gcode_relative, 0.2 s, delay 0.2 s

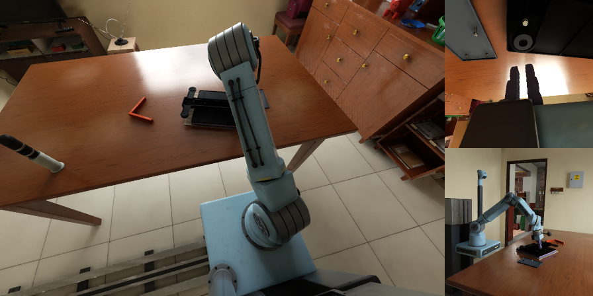R 685 -85 88, 27 -1 -96, -2 100 -2, 11. Base. Camera 8 168 621, 52 -13 -84, -24 -97 0

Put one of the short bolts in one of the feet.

G91 G1 X-3.8 Y-18.7 Z1.1 A-0.4 B-7.5 C-4.9 S10.6
